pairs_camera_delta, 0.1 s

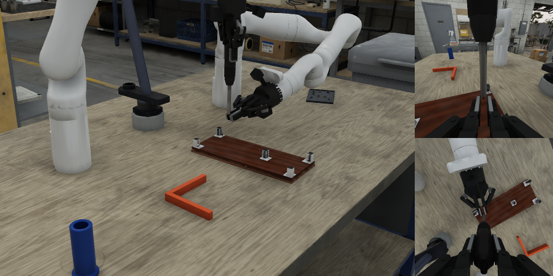R 62 -231 1341, 0 92 38, 37 36 -86, 28. L 80 -68 1424, -78 45 -42, -58 -31 75, 10. Camera 571, 1 -92 -38

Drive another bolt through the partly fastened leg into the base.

R: position x=-2 y=+0 z=+2 grip=-28 | L: position x=+10 y=-3 z=+7 rotation rx=+1.2 ry=-0.3 rz=+0.2
